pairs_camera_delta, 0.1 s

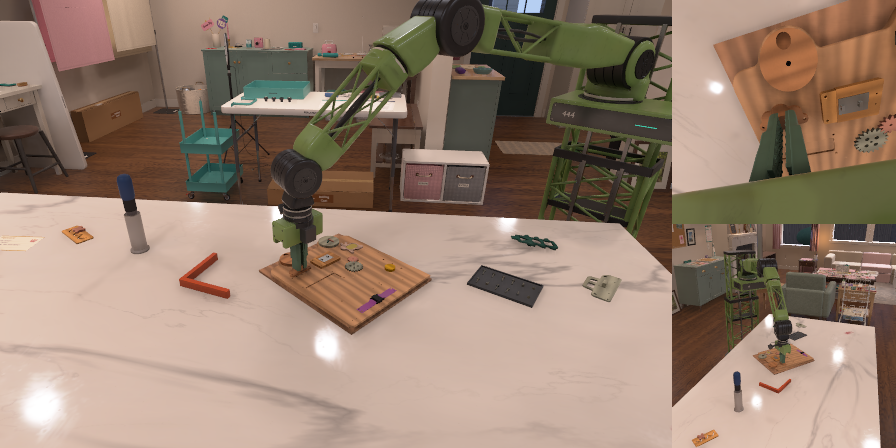R -86 108 1034, -1 89 46, 72 -31 62, 7. Base. Camera 593, 0 -89 -45

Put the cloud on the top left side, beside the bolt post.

position x=-1 y=+4 z=+1 grip=-7
